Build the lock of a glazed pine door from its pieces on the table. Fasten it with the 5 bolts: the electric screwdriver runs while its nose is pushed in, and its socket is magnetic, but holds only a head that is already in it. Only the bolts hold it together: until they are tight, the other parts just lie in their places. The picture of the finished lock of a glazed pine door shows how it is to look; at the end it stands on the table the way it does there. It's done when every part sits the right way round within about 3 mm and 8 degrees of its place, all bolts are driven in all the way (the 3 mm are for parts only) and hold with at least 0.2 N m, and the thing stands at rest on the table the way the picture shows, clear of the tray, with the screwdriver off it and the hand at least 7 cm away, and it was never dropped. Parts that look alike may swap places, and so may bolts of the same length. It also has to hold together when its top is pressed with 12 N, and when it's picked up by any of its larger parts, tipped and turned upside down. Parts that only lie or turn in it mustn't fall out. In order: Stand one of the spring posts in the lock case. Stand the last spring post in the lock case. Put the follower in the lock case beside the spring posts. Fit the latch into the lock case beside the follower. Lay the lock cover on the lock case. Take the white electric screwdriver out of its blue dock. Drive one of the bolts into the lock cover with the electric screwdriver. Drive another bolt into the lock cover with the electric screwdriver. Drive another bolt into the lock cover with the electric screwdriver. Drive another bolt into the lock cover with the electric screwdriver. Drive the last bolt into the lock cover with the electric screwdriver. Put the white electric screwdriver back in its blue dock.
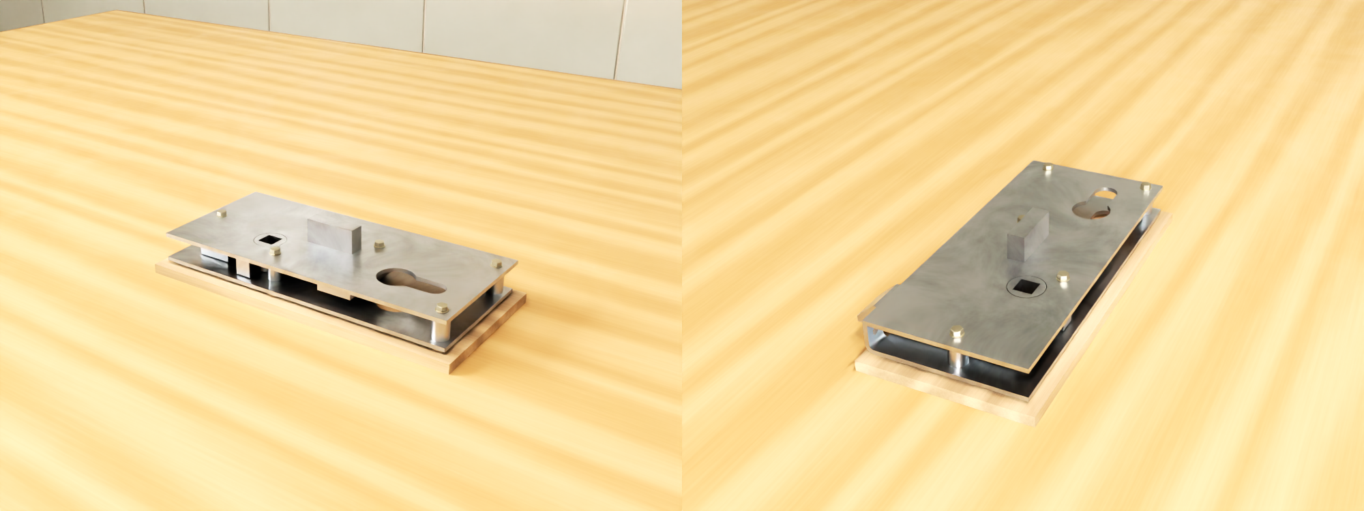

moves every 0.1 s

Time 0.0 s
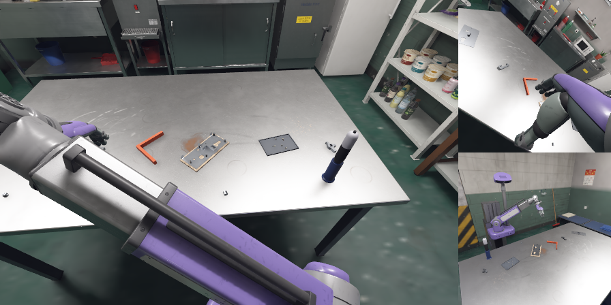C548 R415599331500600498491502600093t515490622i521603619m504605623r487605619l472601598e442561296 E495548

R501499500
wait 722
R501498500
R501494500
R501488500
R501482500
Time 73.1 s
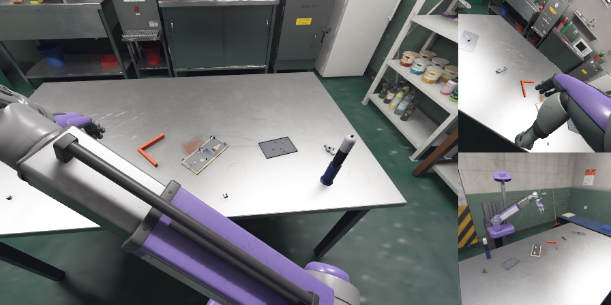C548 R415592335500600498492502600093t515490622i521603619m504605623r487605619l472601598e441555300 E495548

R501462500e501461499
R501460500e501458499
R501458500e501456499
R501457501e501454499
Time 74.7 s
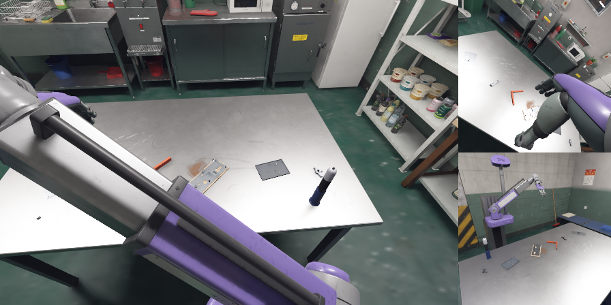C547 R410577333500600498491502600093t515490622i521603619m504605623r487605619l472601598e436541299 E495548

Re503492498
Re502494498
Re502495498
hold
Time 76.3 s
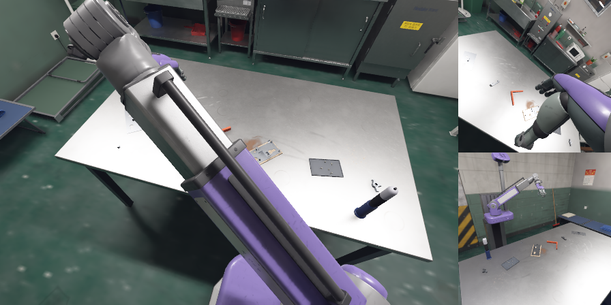C554 R459587358499600498527502596093t515490622i521603619m504605623r487605619l472601598e471550316 E517555

hold
hold
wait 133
B497500500
B487501500
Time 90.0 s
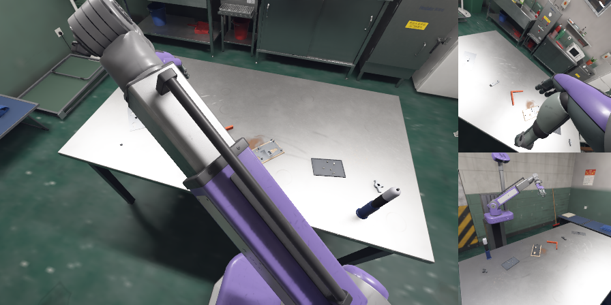C554 R460587359499600498529502596093t515490622i521603619m504605623r487605619l472601598e472549316 E517555

B472502500
B458504500
B447505500
B440505500
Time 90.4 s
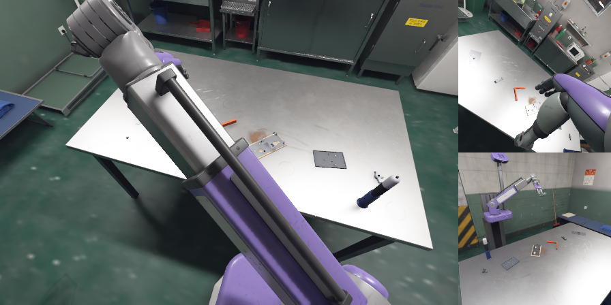C555 R458586354499600498529502596093t515490622i521603619m504605623r487605619l472601598e470548311 E517555

B437505500
B439505501
B444505501
B452504500
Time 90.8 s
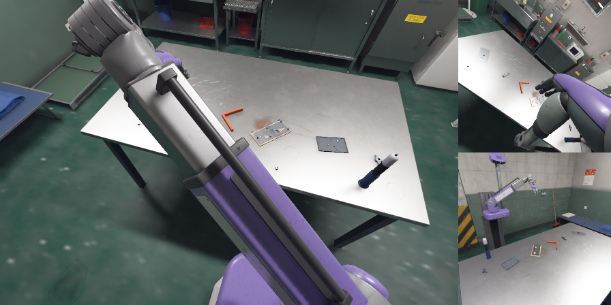C555 R459589355500600499529501596093t515490622i521603619m504605623r487605619l472601598e471551314 E517555

B465503500
B480501500
hold
hold
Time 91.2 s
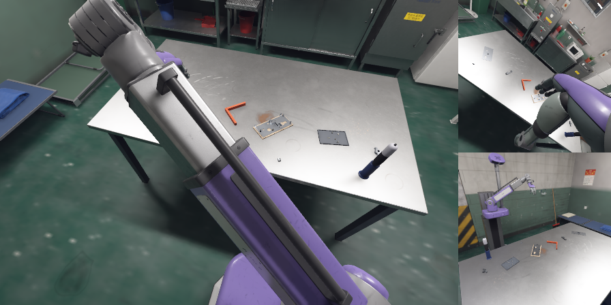C555 R458590360500600499529501596093t515490622i521603619m504605623r487605619l472601598e470553318 E517555

hold
hold
hold
hold
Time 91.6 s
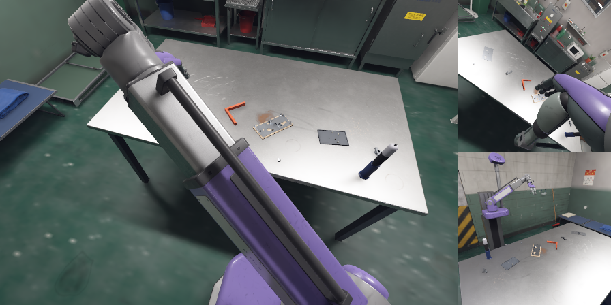C556 R456593354499600498528502596093t515490622i521603619m504605623r487605619l472601598e468556312 E517555

hold
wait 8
Ri499500500m500493501r500498501
Ri497500500m500469498r500479503l501492504
Ri495500500m501449485r500454495l502470507
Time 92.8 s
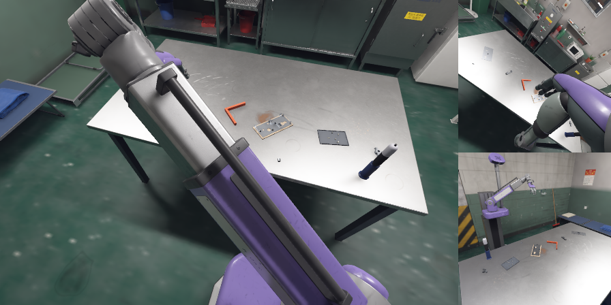C556 R456593354499600498528502596093t515490622i520603619m504595624r487600621l472600599e468556312 E517555

Rm502446472r503436471l507443493
Ri497500500m502463471r504450461l509442472
Rm501483481r503472464l507463470
Rm501494492r502491481
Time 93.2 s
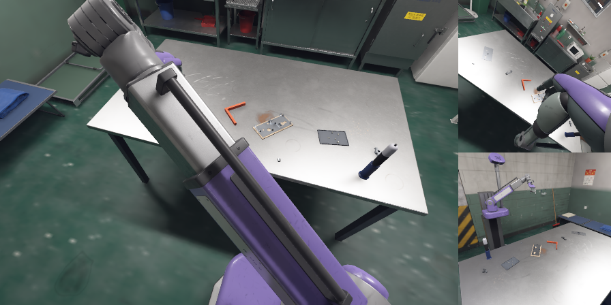C556 R456593354499600498528502596067t515490622i516603619m506540594r491535587l480536582e468556312 E517555

Rm500496493l502497493
Rr500499497
Rl502499498
Rr500500498l502499497
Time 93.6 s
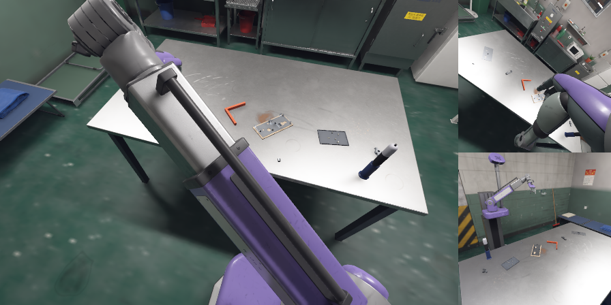C556 R456593354499600498528502596065t515490622i516603619m506536587r491531578l481533573e468556312 E517555

Rr500500499
R502500500t500502500i500499500l501500497
R504503503500502500500t500505500i500496501
R507508508501504501500t500509500i500493502
R511516516502507502500t500510500i500491503
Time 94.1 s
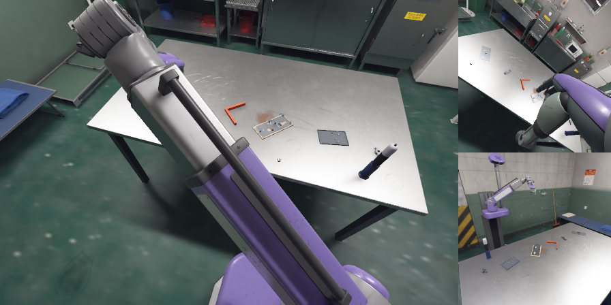C556 R458595356499600499531501595056t515497622i516598620m506536587r491531578l481532571e469557313 E517555

R514523522503509502500t500510499i499490501
R519531528504512502500t500511493i499489494
R524536531505514503500t500511487i500489488
R529540533505515503500t500509487i501489485
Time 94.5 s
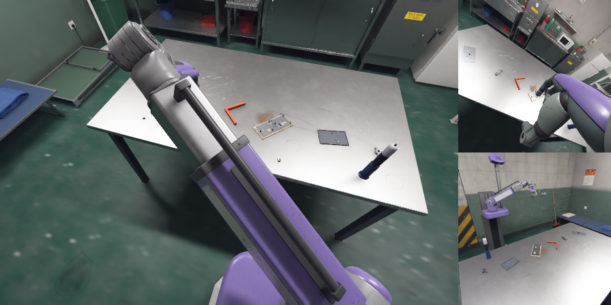C556 R465607367496600504546498589034t515511613i515584613m506536587r491531578l481533571e472567320 E517555

R532541534505515503500t501509490i502490489
R533541533506515503500t502509494i502490495
R532540532506514503500t502510496i502490498
R532540530506514503500t501509497i501494499
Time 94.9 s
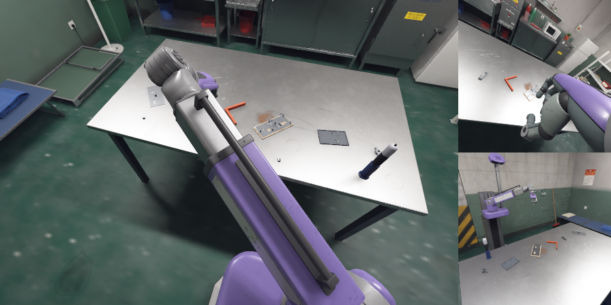C556 R476623380493599511562495578017t517522605i517571606m506536587r491531578l481533571e479581329 E517555

R532540527506514502500t500504499i500495500
R534540524506514503500t500503500i500498500
R535539521506513503500t499500500i500498499m500500499r500500499
R538539519506513503500t500504498i501494497m500499497r500499497l501499497
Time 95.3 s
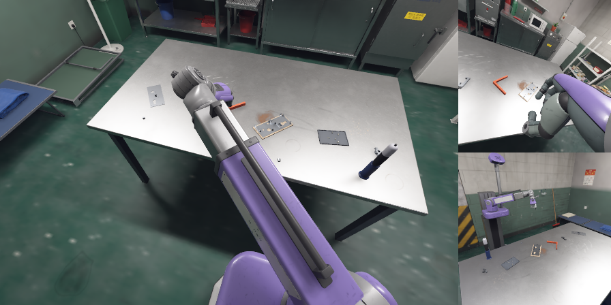C556 R488638390492598520575493565012t517526604i518568605m506536587r491531578l481532571e486595337 E517555

R539540518506513502500t501508497i502490496m501498496r500499496l502499496
R540542514506513503500i501492497m501498496r500499496
R540542511506512503500t500498501i499505502m500501502r500501502l500501502
R543542508506512503500l500501502
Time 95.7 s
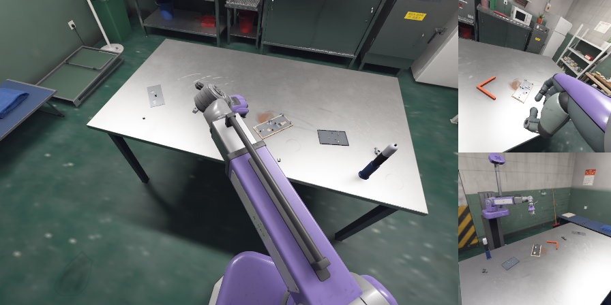C556 R503654396493596528585492552004t518530603i518564603m507535584r492531576l482532568e495610341 E517555

R544541508505512503500i499507503l500501502
R544542506505512503500t500498501l500500502
R543543503505512503500
R543543500505512503500
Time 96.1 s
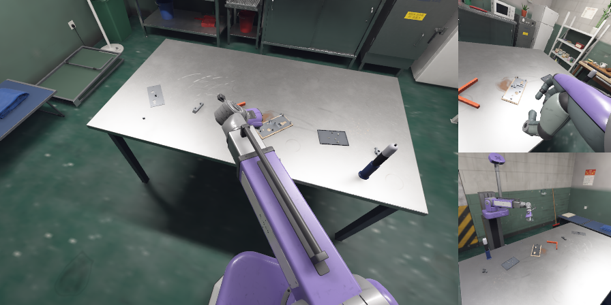C556 R519671399494593535593492537010t517527604i518568605m506536586r492532578l481532571e506624343 E517555

R543541499505512503500
R543540496505511503500
R542539493505511503500
R542539489505511503500
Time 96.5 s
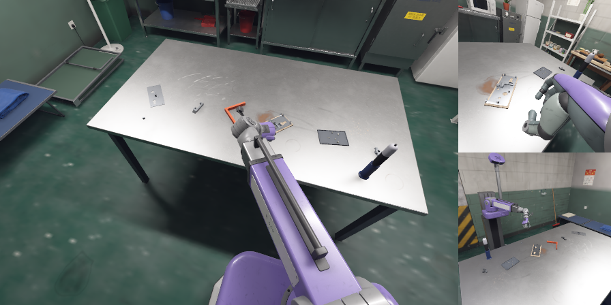C556 R535686398496591542597494522010t517527604i518568605m506536586r492532578l481532571e517638343 E517555

R541540486504511503500
R541540484504510504500
R540540484504510504500
R536538484503510504500
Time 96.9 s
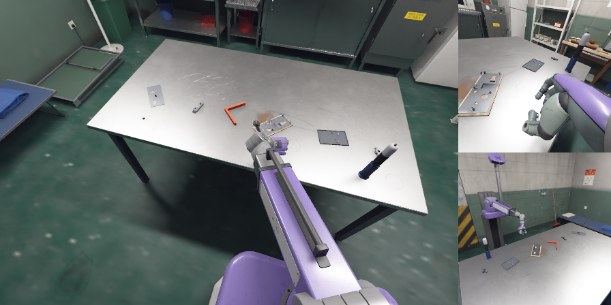C556 R551701393497588548600499509010t517527604i518568605m506536586r492532578l481532571e527651339 E517555

R531534484503509503500
R523524487502506502500
R516515490501504501500
R508507495
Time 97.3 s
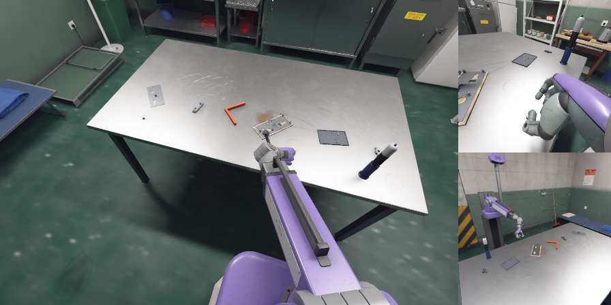C556 R559710389498587550600501501010t517527604i518568605m506536586r492532578l481532571e534659336 E517555

hold
hold
hold
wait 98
R501501498
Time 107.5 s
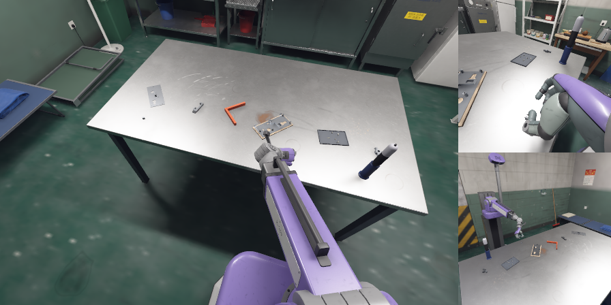C556 R559711388499587550600501501010t517527604i518568605m506536586r492532578l481532571e534660336 E517555

R501504496
R502509493
R502513490
R503516489
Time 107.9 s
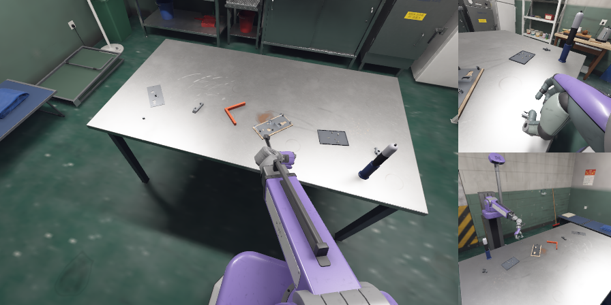C556 R559715386499587550600501501010t517527604i518568605m506536586r492532578l481532571e535662334 E517555

R503517489
R502515491
R502510493
R501506496
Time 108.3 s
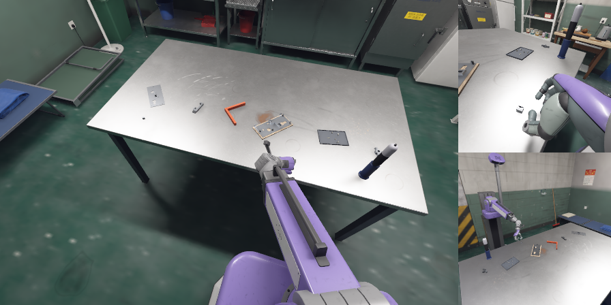C556 R560720383499587550600501501010t517527604i518568605m506536586r492532578l481532571e535667331 E517555

R501502498
hold
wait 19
R501500500
R501501502
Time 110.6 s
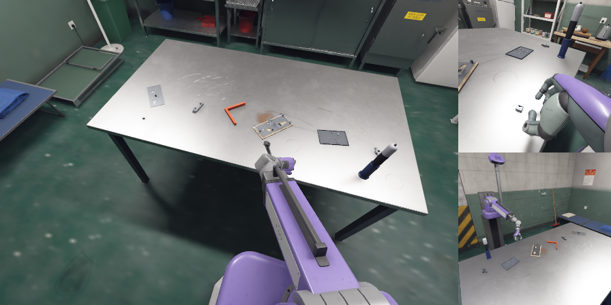C556 R560720383499587550600501501010t517527604i518568605m506536586r492532578l481532571e535667331 E517555

R501503505
R500506508
R500509510500499500500
R499511512
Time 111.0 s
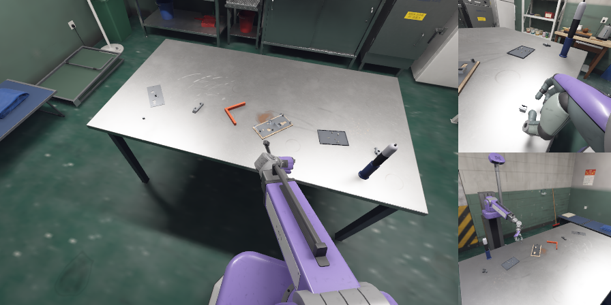C556 R560723386499587550600501501010t517527604i518568605m506536586r492532578l481532571e535670334 E517555

R499511511
R498510509500499501500
R498509507
R499507505
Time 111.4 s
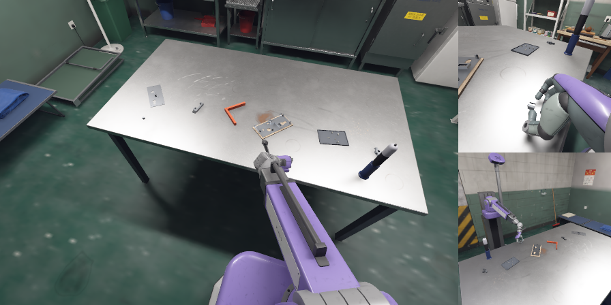C556 R559727390498587549600501503010t517527604i518568605m506536586r492532578l481532571e535673338 E517555

R500505504
R501503502
R502502501
hold
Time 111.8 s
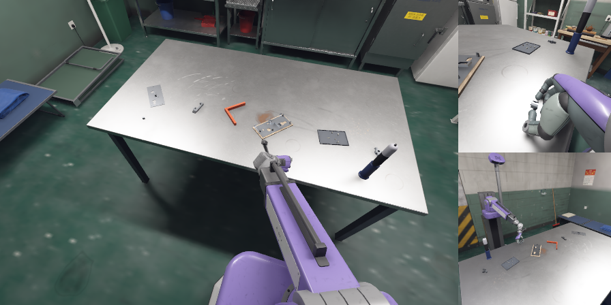C556 R559728391498587550600501503010t517527604i518568605m506536586r492532578l481532571e535675339 E517555

Rt500503500i500498500
Rt500505500i500496500
hold
R500500500t500503500i500496500
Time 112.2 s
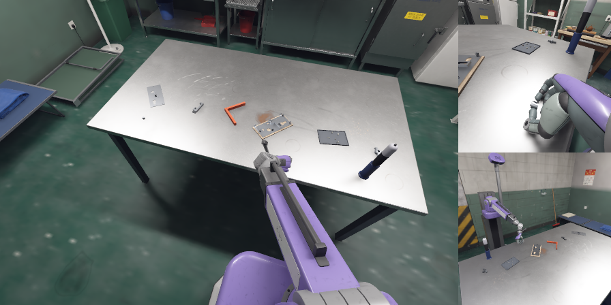C556 R559728391498587550600501503004t518531604i518564604m506536586r492532578l481532571e535675339 E517555

Rt500502500i500496500
Rt500502500i501496500
Rt500502500i501496500
Rt500503500i500498500
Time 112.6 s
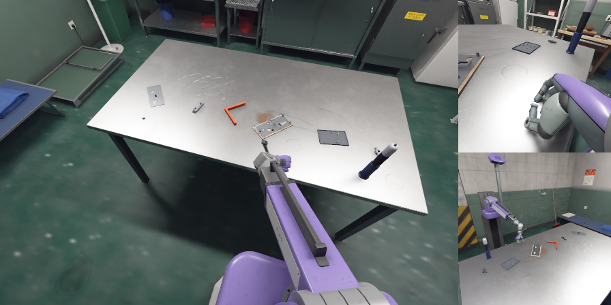C556 R559728391498587550600501503000t518533604i519560604m506536586r492532578l481532571e535675339 E517555

Rt500500499i500499499r500499499l501500499
Rt500501499i500498499m500499497r500499496l501500497
Rt500502498i501497498m500498496l502499496
Rt500503499m500498496r500499496l501499496
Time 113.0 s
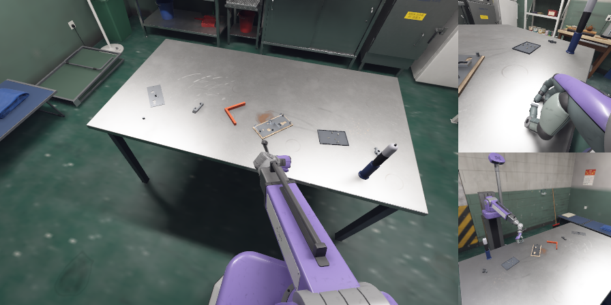C556 R559729391498587550600501503000t518534604i519560604m506535584r492531575l482532568e535675339 E517555

Rm500499496r500499496l501500497
Ri500497499m500499497r500499496
Rm500500497r500499496l501500498
hold
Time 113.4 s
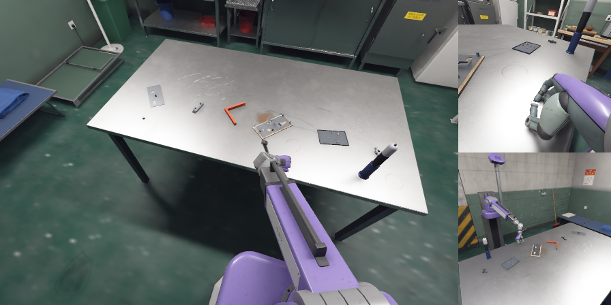C556 R559729391498587550600501503000t518535604i519560604m506534580r492530572l482531564e535675339 E517555

Rt500501499m500500498
hold
hold
hold
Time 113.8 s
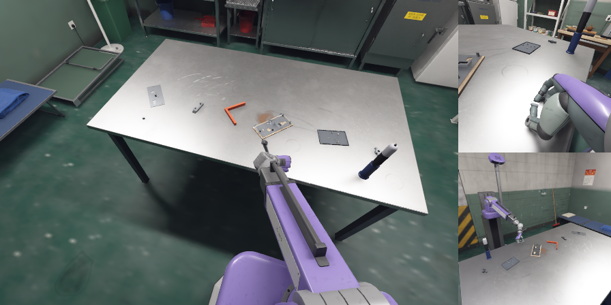C556 R559729391498587550600501503000t518535604i519560604m506534578r492529571l483531563e535675339 E517555

R501499499499498500500
R501498499496496499500
R501497500493494498500
R500496500490491497500
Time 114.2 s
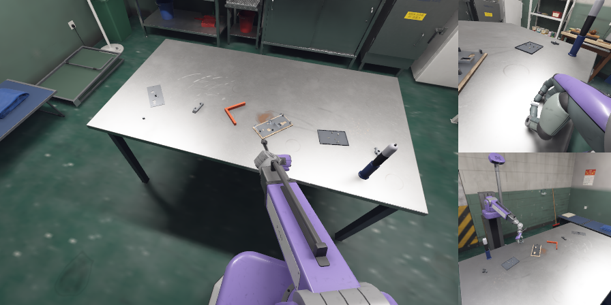C556 R559728391496590544600500508000t518535604i519560605m506534578r492529571l483531563e535674340 E517555

R501496500488489496500
R501495499486487496500
R502496499485487495500
R502497499485486494500
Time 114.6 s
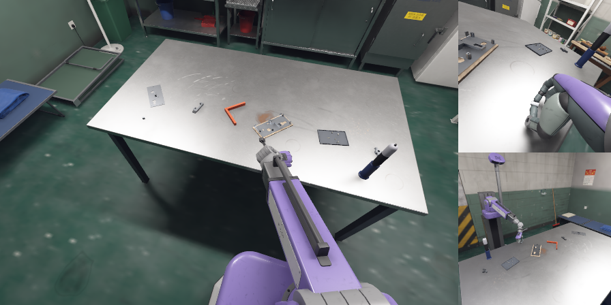C556 R559727390496596526597497525000t518535604i519560605m506534578r492529571l483531563e537670342 E517555

R501497499485486493500
R501497500485486493500i501496498
R501497501486487493500
R502498501486487494500
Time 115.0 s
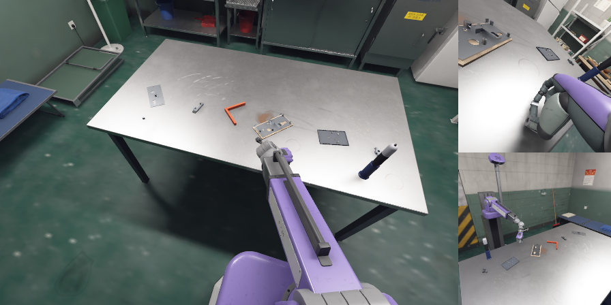C556 R559727390502600507590495543000t518535604i519560605m506534578r492529571l483531563e537668346 E517555

R501498500486487494500
R501498500485487493500
R500498500485486493500
R500498500486486493500
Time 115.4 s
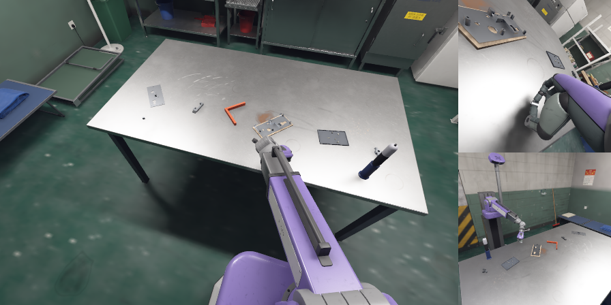C556 R559726389510599489581498559000t518535604i519560605m506534578r492529571l483531563e536667351 E517555

R500499500487487492500
R501499500488487490500
R500499500490487488500
R500499500491487487500
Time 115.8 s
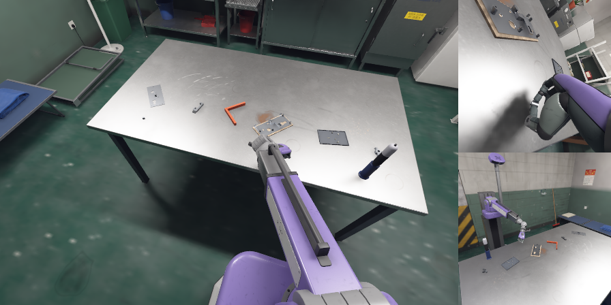C556 R560726389526594478569498572000t518535604i519560605m506534578r492529571l483531563e533668353 E517555

R499499500492487487500
R500500501492486486500
R500500500492486486500
R499501499492486486500t499500500
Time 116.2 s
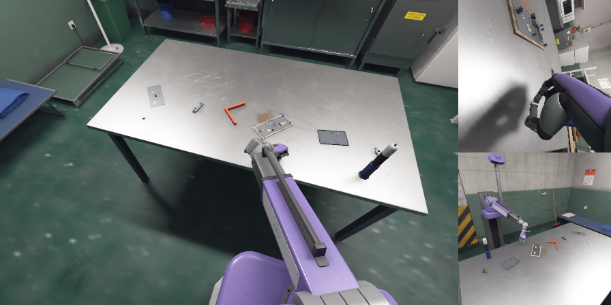C556 R560726389547585475554495584000t518535604i519560605m506534578r492529571l483531563e529672353 E517555

R500500499492487486500
R500500499492487486500
R500499500492487486500t500501499
R500500499492486486500t501501499
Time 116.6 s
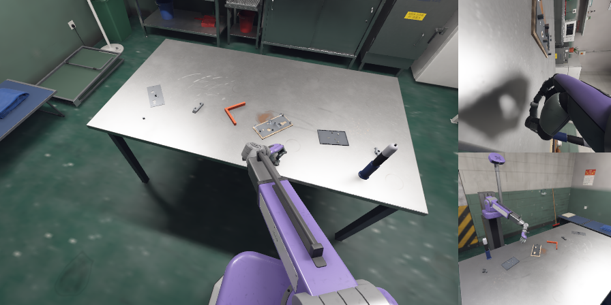C556 R561726389565572476538496592000t517534604i519559604m506534578r492529571l483531563e525676351 E517555

R501501499493487486500
R501501499493488487500
R500501499494489489500
R500501498495491491500
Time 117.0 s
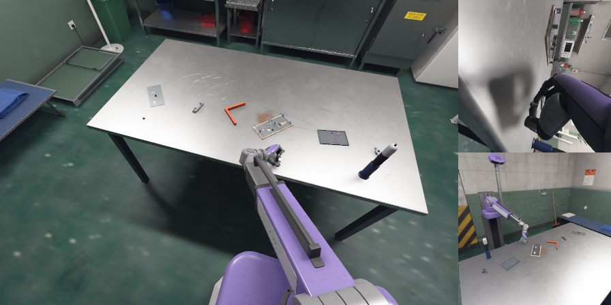C556 R562726389579558482523499597000t518534604i519559604m506534578r492529571l483531563e522681349 E517555

R500501498497493493500
R501501499499495495500
R501501499499496496500
R501500499500497497500
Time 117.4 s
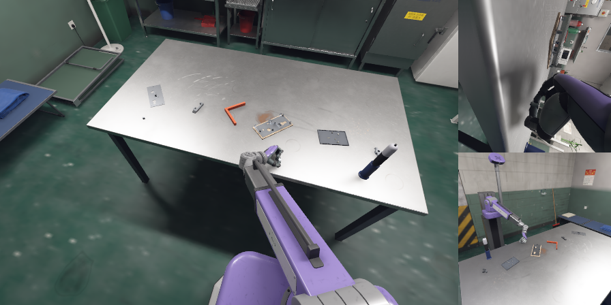C556 R562726389584552486516500599000t518534604i519559604m506534578r492529571l483531563e522684346 E517555

R501500499500498498500
R501500499500499499500
hold
Ri500498499
